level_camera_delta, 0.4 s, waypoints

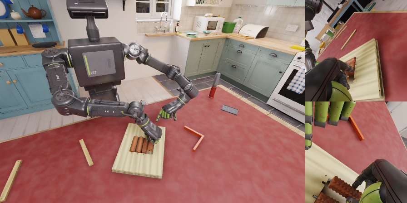R 16 609 489, -12 99 -1, 98 12 -15, 10, tips 16 28 124, 16 62 126, 7 45 63, -10 43 56, -22 42 51. L 99 584 629, -11 98 -17, 95 15 26, 72, tips 15 12 123, 15 -106 124, 7 -44 74, -10 -40 66, -21 -39 59. Base. Camera 681, 2 58 81, 100 -3 0

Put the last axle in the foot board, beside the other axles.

R499509500499498500490t501512497i502489497m500500500r500500500l501500501 L500500500500500500501t500500500i500500500m500500500r500501500l500500500
